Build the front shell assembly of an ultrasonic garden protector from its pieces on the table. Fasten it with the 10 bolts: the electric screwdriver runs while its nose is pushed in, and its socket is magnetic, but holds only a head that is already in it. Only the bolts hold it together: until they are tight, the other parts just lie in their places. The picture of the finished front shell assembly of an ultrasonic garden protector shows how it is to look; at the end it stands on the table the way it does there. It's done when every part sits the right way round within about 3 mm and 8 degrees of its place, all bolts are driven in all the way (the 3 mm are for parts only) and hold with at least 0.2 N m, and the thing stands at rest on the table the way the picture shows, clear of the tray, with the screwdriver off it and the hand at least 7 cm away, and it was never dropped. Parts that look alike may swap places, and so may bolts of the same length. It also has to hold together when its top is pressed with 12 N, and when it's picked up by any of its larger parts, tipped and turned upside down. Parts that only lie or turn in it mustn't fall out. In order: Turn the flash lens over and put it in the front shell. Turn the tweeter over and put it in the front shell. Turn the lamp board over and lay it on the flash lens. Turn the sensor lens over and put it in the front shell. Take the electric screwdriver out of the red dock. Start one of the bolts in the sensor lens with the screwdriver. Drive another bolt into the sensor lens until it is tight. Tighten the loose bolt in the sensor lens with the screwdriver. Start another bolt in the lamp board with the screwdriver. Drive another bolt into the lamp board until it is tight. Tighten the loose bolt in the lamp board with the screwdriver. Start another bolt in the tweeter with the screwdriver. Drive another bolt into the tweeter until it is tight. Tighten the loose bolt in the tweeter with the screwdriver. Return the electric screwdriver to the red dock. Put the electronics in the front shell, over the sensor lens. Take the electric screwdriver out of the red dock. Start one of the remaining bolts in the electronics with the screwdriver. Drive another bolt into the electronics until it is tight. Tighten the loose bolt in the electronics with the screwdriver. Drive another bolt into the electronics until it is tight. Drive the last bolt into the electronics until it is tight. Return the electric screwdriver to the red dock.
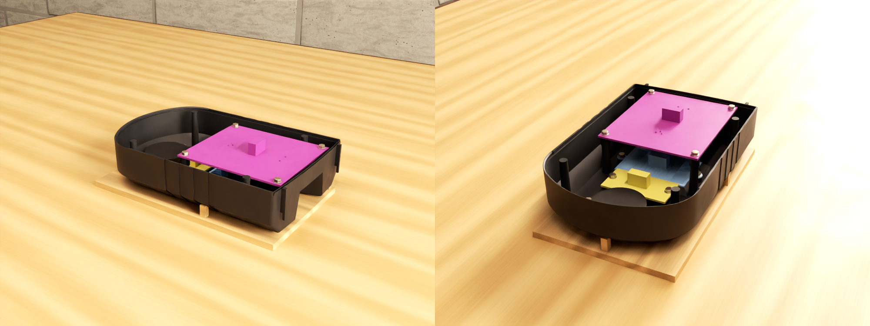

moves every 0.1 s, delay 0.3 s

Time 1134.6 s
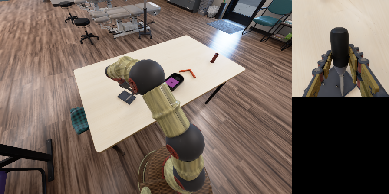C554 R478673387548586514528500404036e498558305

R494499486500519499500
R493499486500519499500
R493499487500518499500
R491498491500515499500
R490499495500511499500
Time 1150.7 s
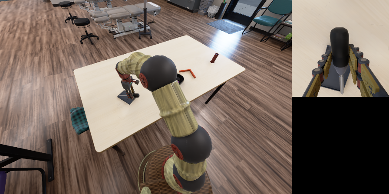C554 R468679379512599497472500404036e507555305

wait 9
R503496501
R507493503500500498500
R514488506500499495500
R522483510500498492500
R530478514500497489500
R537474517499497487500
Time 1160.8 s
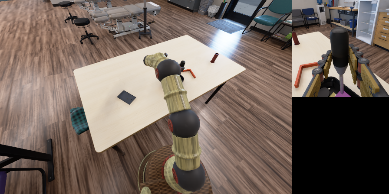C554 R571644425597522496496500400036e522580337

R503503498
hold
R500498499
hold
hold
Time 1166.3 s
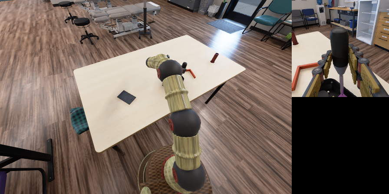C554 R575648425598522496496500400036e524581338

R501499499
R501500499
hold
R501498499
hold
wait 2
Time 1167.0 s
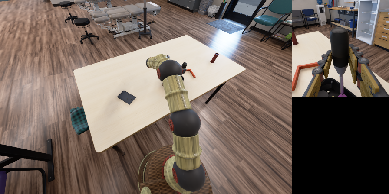C554 R575648425598522496496500400036e524581338

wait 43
R500498499
R499498499
R498499499
hold
hold
R502499499
hold
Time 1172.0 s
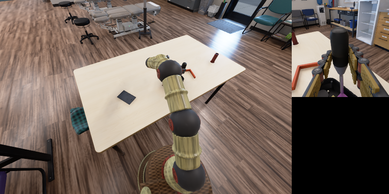C554 R575648425598521496496500400036e524581338

hold
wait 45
R502499499
R503499499
hold
hold
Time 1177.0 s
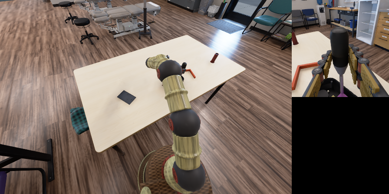C554 R575648425598522496496500400036e524582339

R501499499
hold
R500497499
hold
hold
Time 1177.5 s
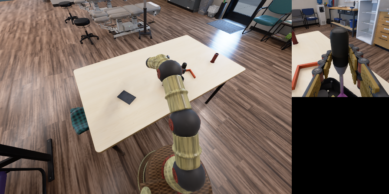C554 R575649425597522496496500400036e524582338

hold
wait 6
R501499499
hold
R501500499
hold
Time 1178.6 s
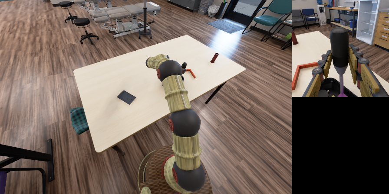C554 R575649425598522496496500400036e524581338

R501500498
hold
R501500499
hold
R501500499
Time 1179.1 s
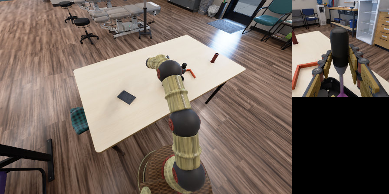C554 R575650425598522496496500400036e524582338

R501498499
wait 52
R501499498
R502500498
R503500499
hold
R503500499
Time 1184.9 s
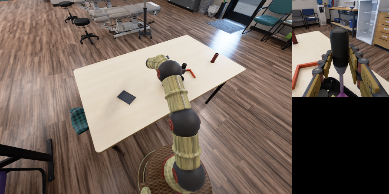C554 R575650425598522496496500400036e524582339

hold
R501501499
R500501499
R500502499
R501502498
hold
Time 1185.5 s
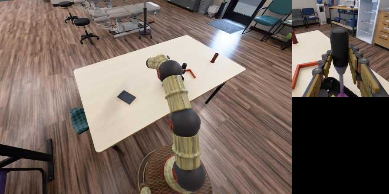C554 R576650426597522496496500400036e524582339

hold
R501502499
hold
hold
hold
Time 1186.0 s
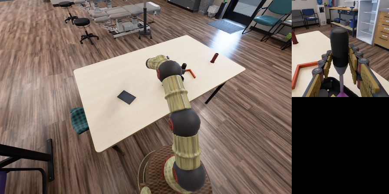C554 R575650425598522496496500400036e524582339

hold
hold
hold
hold
hold
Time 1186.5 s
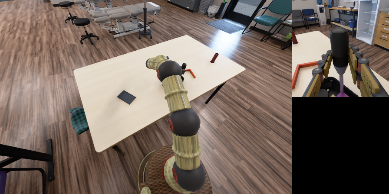C554 R575650426598522496496500400036e524583339

hold
hold
hold
hold
hold
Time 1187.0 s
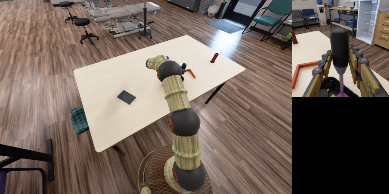C554 R575650426598522496496500400036e524583339

hold
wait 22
R502499499
R502498499
R504497499500500502500
R507498498501500505500
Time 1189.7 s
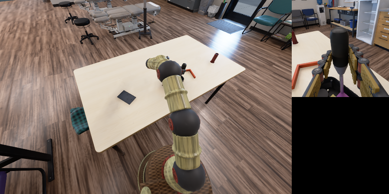C554 R575650426598522496496500400036e524583339

R513499498501500509500
R518499498501500513500
R523501499501500516500
R525502498501500518500
R525503498501500518500
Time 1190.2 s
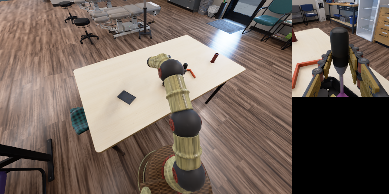C554 R578650425596528496496500400036e526579337

R525504498501499518500
R522504499501499516500
R519504498501500513500
R514503499501500509500
R509501499501500507500
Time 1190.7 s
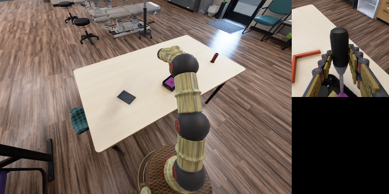C554 R589653425582558496496499400036e536569332

R506496498500500504500
R505489498
R506484498
R507483498
R502486499500499500500
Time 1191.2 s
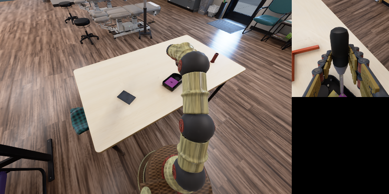C554 R595655424571570497496500400036e543566329

R495491499500498501500
R484495498499496502500
R475496496498494503500
R466494495497491505500
R459492495496489506500
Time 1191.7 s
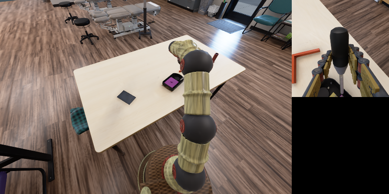C554 R597650424571571497497499400036e543563327

R452493494496488507500
R449494494496487507500
R447494495496486507500
R447494495496485507500
R446495495496484506500
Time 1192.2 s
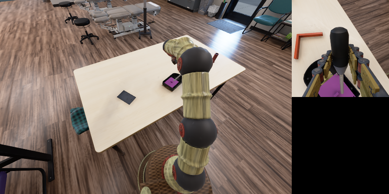C554 R579648423564576504513494401036e538557321

R446497494497484506500
R445499494497484506500
R446501494498484506500
R447502494498483505500
R448502494498483505500
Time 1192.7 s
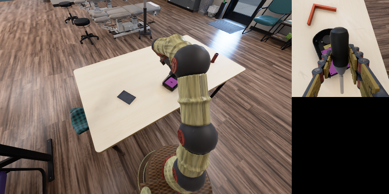C554 R552647421554583515539491409036e530551313

R449502495499484505500
R449505495500484504500
R449507494500484504500
R448507494500483503500
R449508494501483503500
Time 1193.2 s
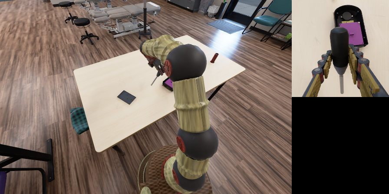C554 R525648419541588525564492424036e524548307

R449510494502483503500
R449512494502484502500
R449513494502484502500
R449514495503483501500
R450514495503483501500
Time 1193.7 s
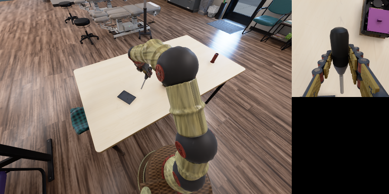C554 R499654417528589537584496446036e517547303

R453513495503485501500
R457513495503486501500
R465512496503489501500
R475511497503492501500
R485507498502495500500
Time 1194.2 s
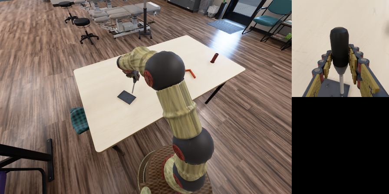C554 R473662415516587546596498471036e509550302

R494505498501497500500
R498501499
hold
R501497499
hold
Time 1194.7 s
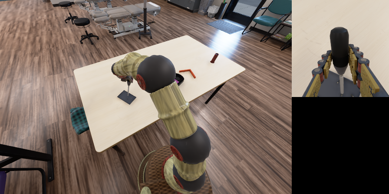C554 R461668414509585551599499484036e505553302

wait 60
R501498499
hold
R501500498
R501501497
R501502496
R501502497
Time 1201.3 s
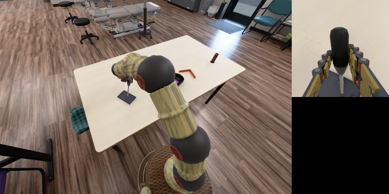C554 R461668414509585551599500484036e505553302

R501503497
R501503498
R501503498
R501502498
R501501498
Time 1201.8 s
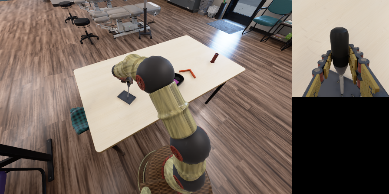C554 R461671413509585551599500484036e504553303

R501500498
R501500499
R501501499
R501497499
hold
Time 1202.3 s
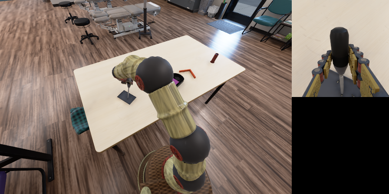C554 R460673412509586551599499484036e504554303

hold
hold
hold
hold
hold
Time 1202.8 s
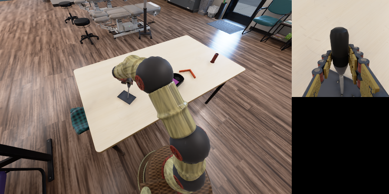C554 R460673412509586551599499484036e504554303

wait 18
R501497499
R500496498501499500500
R499494497501498500500
R498493496500498500500
R499494496
R500497495500499501500
R501499495
R501499495
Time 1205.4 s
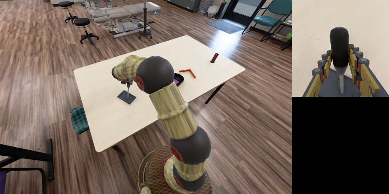C554 R460672412508585552599499486036e504553302

R501499495
R501500494
R503500493
R507499490
R511499487
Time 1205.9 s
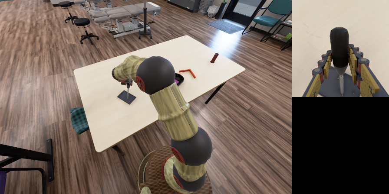C554 R459672410507585552599500487036e504553301

R512499487500501499500
R512499488500503499500
R512498490501505500500
R512498491501506500500
R511498492501506499500
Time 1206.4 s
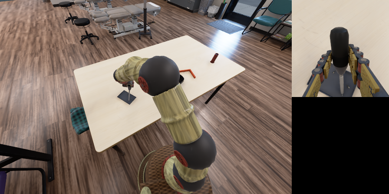C554 R463673405507586551599500486036e506551299

R509498494501504499500
R505498496501502500500
hold
hold
hold
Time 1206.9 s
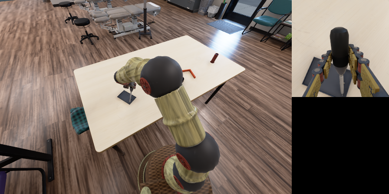C554 R468673401512586550597500477036e508549296

hold
R501498500
hold
hold
hold
hold
